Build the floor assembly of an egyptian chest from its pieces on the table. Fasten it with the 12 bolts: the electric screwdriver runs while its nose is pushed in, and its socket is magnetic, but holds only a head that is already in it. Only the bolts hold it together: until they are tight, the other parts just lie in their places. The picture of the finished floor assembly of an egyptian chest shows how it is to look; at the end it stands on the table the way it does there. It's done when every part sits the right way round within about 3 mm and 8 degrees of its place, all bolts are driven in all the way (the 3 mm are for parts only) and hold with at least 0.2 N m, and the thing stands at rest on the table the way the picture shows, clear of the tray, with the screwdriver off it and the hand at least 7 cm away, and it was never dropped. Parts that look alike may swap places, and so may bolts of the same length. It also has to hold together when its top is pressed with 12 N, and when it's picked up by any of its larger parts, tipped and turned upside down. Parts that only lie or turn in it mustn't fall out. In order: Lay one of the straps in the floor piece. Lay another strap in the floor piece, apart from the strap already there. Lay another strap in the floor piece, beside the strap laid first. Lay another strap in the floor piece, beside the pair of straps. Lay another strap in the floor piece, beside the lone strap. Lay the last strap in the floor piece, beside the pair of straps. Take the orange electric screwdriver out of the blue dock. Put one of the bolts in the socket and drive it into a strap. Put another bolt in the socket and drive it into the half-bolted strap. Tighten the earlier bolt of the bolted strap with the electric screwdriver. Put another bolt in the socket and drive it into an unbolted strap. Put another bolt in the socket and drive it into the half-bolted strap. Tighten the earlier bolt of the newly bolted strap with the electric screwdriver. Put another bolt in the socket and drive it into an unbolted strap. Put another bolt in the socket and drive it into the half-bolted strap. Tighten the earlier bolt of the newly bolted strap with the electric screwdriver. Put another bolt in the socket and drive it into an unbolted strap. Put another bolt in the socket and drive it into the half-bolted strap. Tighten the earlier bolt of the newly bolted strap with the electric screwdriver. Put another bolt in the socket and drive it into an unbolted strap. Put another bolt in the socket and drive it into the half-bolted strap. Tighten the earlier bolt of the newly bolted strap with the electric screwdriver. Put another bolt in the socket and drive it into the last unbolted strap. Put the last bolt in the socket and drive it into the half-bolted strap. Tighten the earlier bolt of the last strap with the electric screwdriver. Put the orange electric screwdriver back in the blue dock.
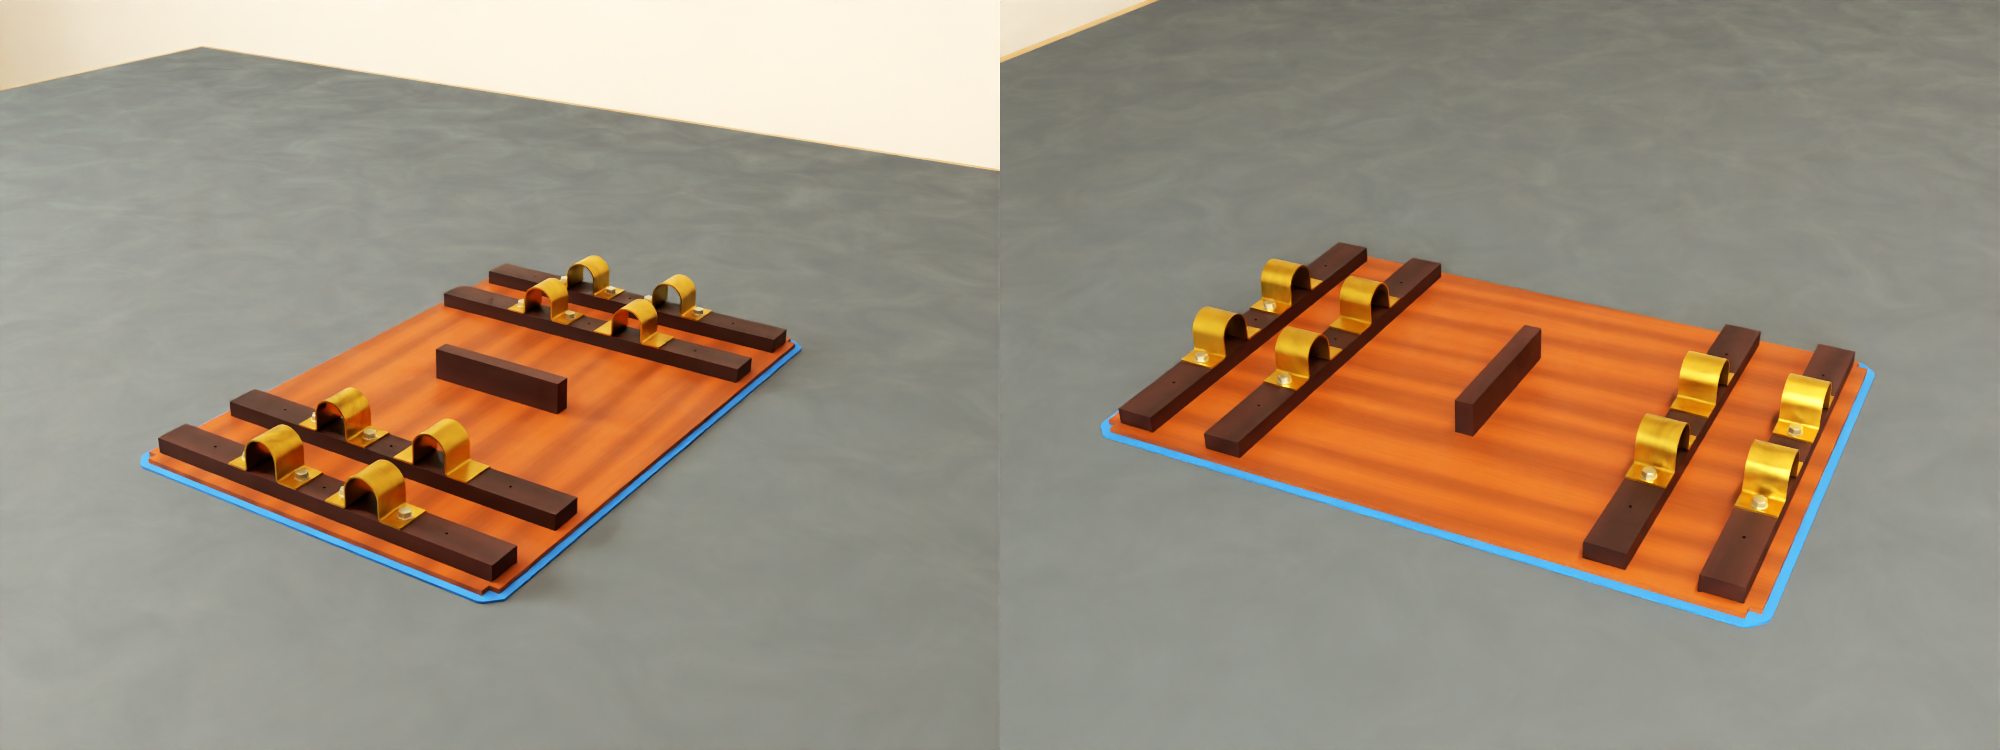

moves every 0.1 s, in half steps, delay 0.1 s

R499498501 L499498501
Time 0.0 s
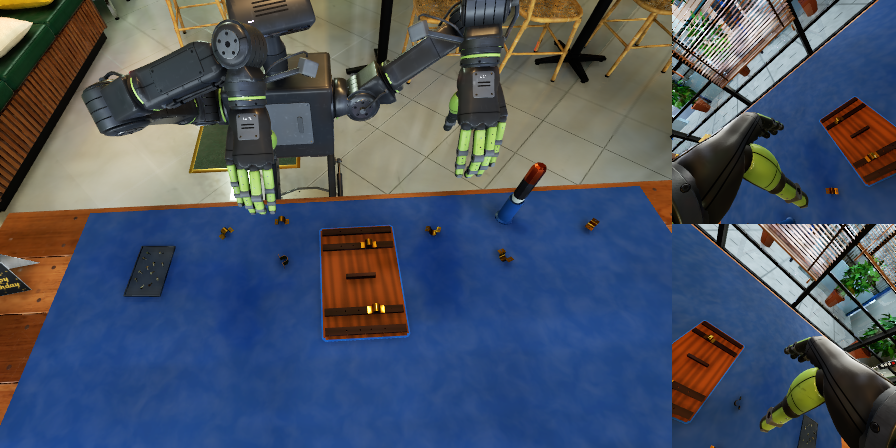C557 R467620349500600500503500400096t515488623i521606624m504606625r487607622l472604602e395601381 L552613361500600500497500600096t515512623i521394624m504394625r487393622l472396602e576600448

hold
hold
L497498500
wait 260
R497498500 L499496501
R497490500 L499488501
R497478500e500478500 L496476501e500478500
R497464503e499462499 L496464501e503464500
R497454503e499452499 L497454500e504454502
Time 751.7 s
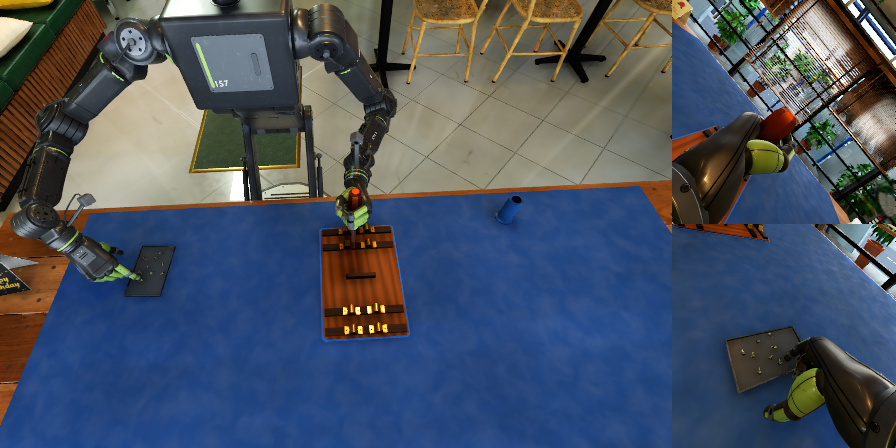C557 R356700348509596527567514427052t515501625i515593626m506543574r490541566l479540559e318647424 L495656349429496430430510570000t535436602i520463568m506464568r491468564l478470562e532676471

R503486500t501509491i500490489
R503482500499500499500t500511485i501488482
R504482499t500510485i501490487
R507486493497500497500t501511490i501490493
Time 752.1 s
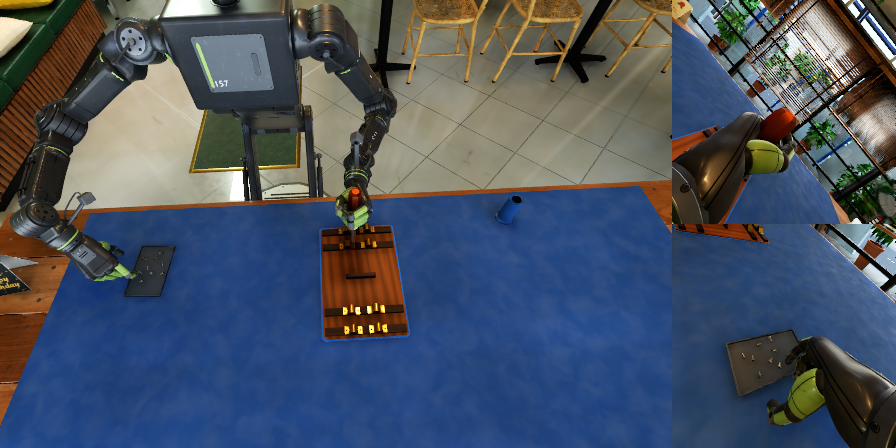C557 R357698348509596526567513427034t516512613i516579611m506543574r490541566l479540559e318646424 L495656349429496430430510570000t535436602i520463568m506464568r491468564l478470562e532676471

R510492488496500496500t501512496i501490499
R512498483494500494500t501509498i502488500 Ll499490485
R512504483494500494500t501509499i502488500
R513508485494500494500i501495500
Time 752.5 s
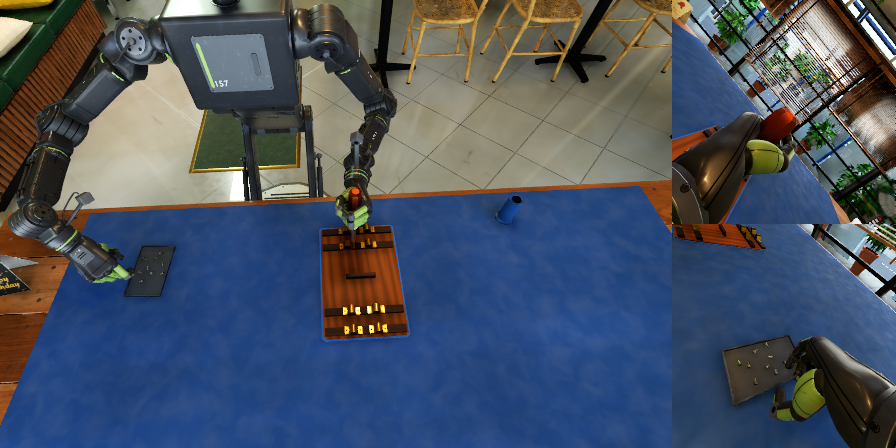C557 R359697345512596524567510426017t517524607i517568608m506543574r490541566l479540559e319647422 L495656349429496430430510570000t535436602i520463568m506464568r491468564l478470562e532676471

R513510485493502496500t500505500i500496500 Lm499490490
R515512483493502496500t500506500
R515516483494500494500t500498499i501496498 Lr499488489
R512514486496500496500t501506496i502489494m500500498r500500498l500500498
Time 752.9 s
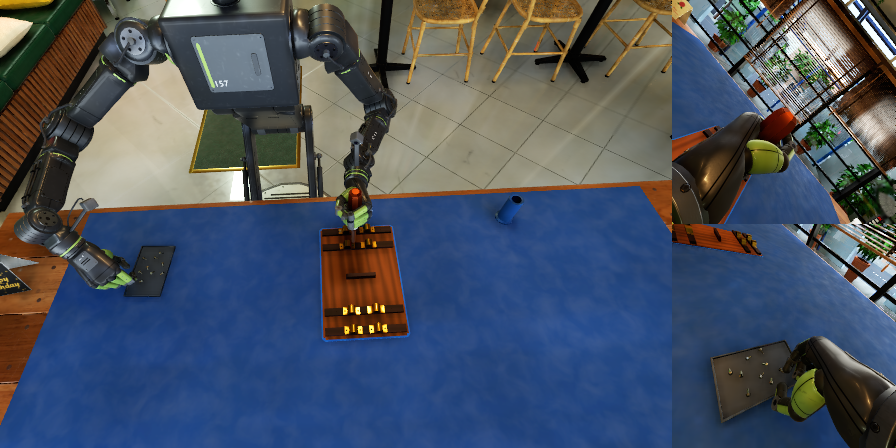C557 R362700341516597519567504426005t517531607i518561608m506543574r490541566l479540559e322650421 L495656349429496430430510570000t535436602i520463568m505464568r491468564l478470562e532676471

R507510490496500498500t502513492i503483490m500500497r500500497
R504506496496500498500t502517492i503484491m500500497r500500497l501500497
Rt501511495i501494497m500500497r500500497
Rt499497503i498509505m500500502r500500502l500500502 Lm500490490
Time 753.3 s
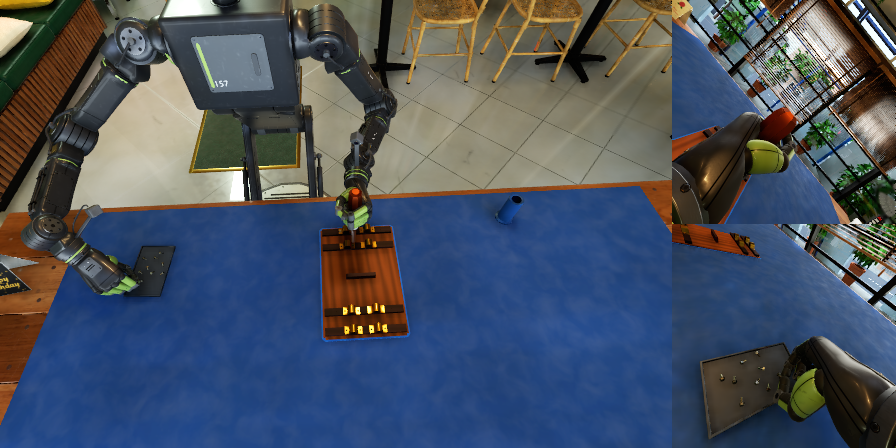C557 R364703339519597516567500426000t518539603i520550603m506543571r490541563l479540557e324652420 L495656349429496430430510570000t535436602i520463568m505464568r491468564l478470562e532676471

Rt499496503m500500502r500499503l500499503
hold
Rm500500502r500500502 Ll500489484
Rt500499501
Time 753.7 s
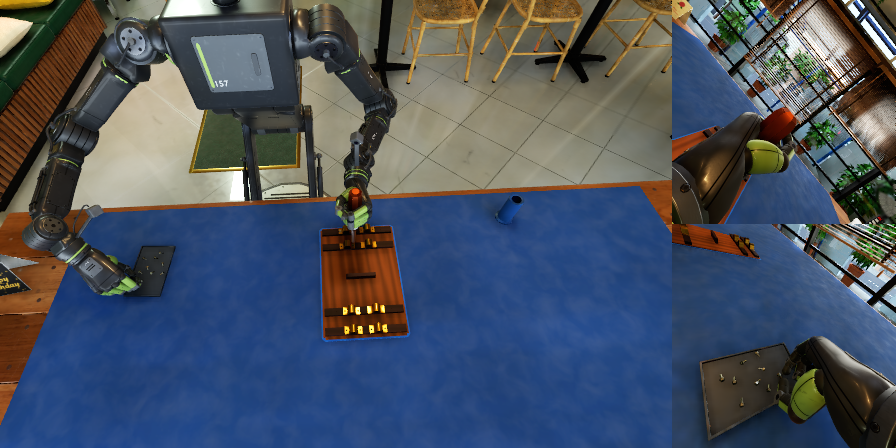C557 R364703339519597516567500426001t517535606i518559608m506543574r490540566l479539559e324652420 L495656349429496430430510570000t535436602i520463568m505464568r491468564l478470562e532676471

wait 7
R501500501
R504502499
R504506496
R506510494500502500500 Lm500490491
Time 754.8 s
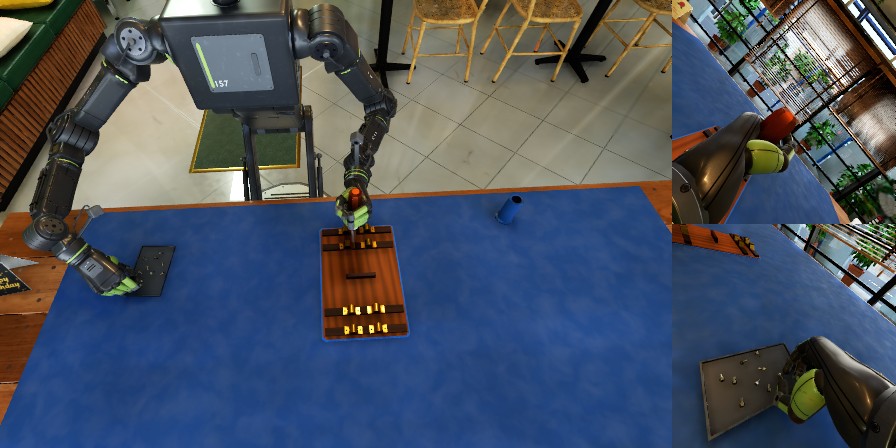C557 R364703338519597516567500426001t517535607i518559608m506543574r490540566l479539559e324652420 L495656349429496430430510570000t535436602i520463568m505464568r491468564l478470562e532676471

R506512494
R504512496
R501508499
R501504501 Lm500490490
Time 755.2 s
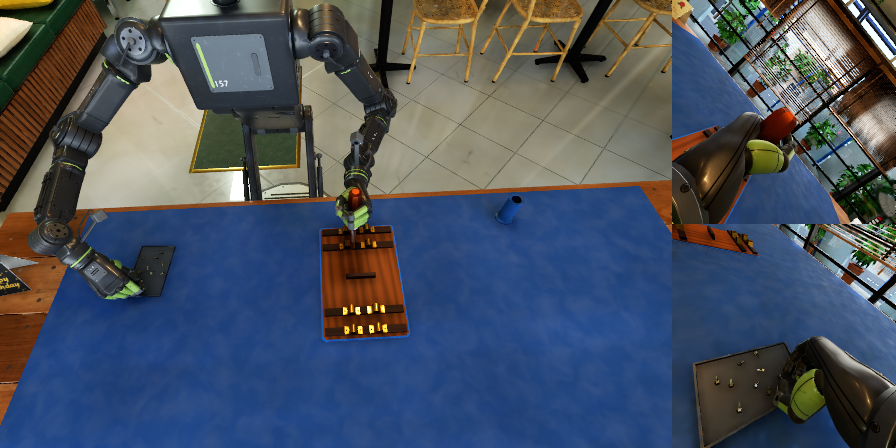C557 R365706337519597517566500425001t517535607i518559608m506543574r490540566l479539559e326654418 L495656349429496430430510570000t535436602i520463568m505464568r491468564l478470562e532676471

R501502501
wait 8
Ll499490484
hold
R500502500
hold
Rt500499501i499501500
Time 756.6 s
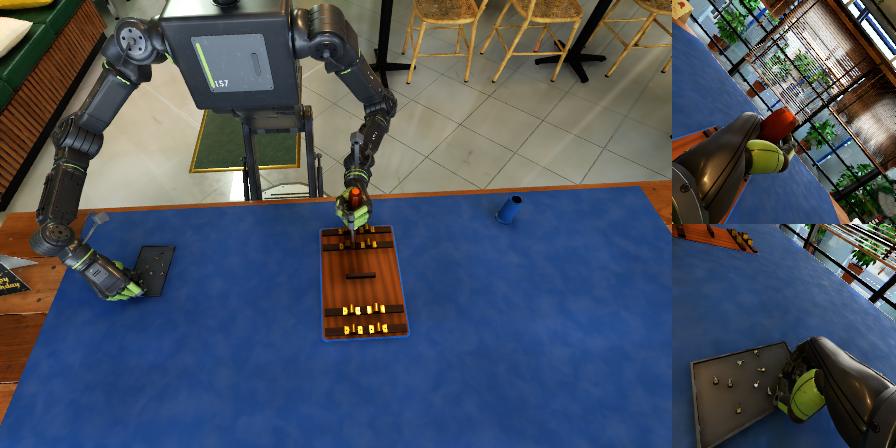C557 R365707337519597516566500425001t518535606i518559608m506543574r490540566l479539559e326654418 L495656349429496430430510570000t535436602i520463568m506464568r491468564l478470562e532676471

hold
Rt500500501i500499500
Rt500504500i501496500
Ri501495500 Lr498489488
Ri501495500
R500500503i500496500 Ll500489484
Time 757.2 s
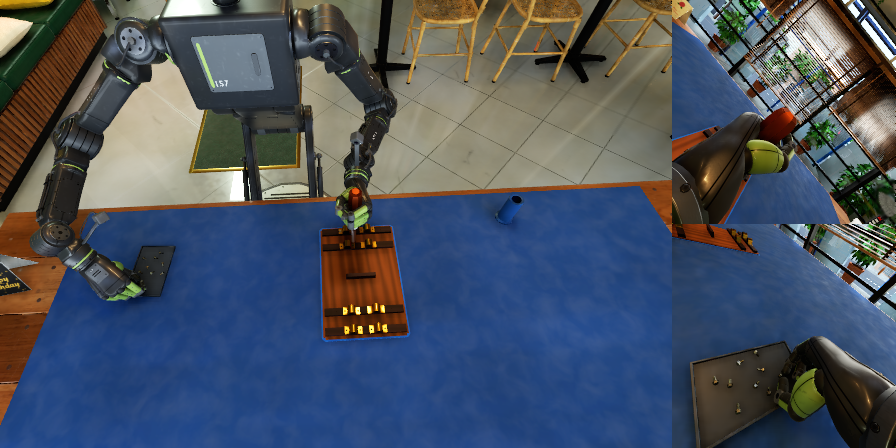C557 R365707337519597516566500425000t518538606i519555607m506543574r490540566l479539559e326654418 L495656349429496430430510570000t535436602i520463568m506464568r491468564l478470562e532676471

Ri500496500
R500502503t500502500
Rt500499500i499500500
Rt500500499i500499499m500500499r500500499l500501499
